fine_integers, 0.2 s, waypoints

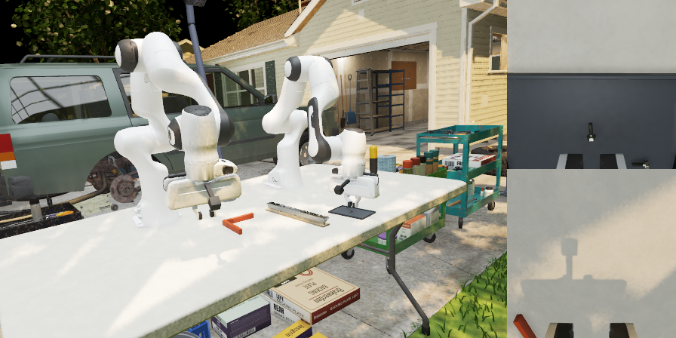R 570 -432 160, -13 4 -99, -26 -97 0, 24. L 572 202 35, 1 -9 -100, -100 -8 0, 11. Camera 1389 -882 447, -78 60 -19, 62 78 -8
56992,-43161,15970,-30859,4055,2063,2409,57191,20206,3503,22644,-20867,1000,1118

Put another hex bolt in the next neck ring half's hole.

56992,-43156,15971,-30857,4052,2063,2409,57197,20206,2254,22650,-20871,1027,1118
